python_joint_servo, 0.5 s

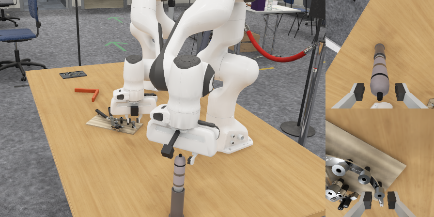R joints 60 31 -1 125 1 25 -17, 346 117 804, 0 0 -100, -96 26 0, 25. L joints -33 3 -11 134 1 43 -5, 425 716 975, 0 0 -100, 65 -76 0, 50. Camera 856 1509 1522, -39 -83 -41, -91 41 4
right.servo_j([1.053, 0.533, -0.019, 2.174, 0.023, 0.431, -0.290])
right.gripper.move(0.025)
left.servo_j([-0.572, 0.055, -0.198, 2.333, 0.020, 0.755, -0.083])
left.gripper.move(0.050)

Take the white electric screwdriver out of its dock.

left.servo_j([-0.572, 0.100, -0.198, 2.348, 0.035, 0.695, -0.095])
